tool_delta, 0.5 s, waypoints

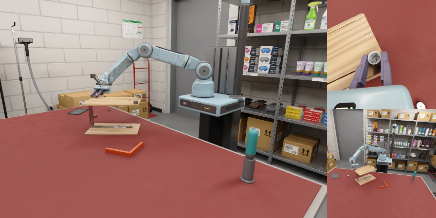R -437 261 1301, -27 43 -86, -95 0 30, 25. Base. Camera 450, 0 26 97, 100 -1 0

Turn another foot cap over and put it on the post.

R500500500500500500515 B500500500
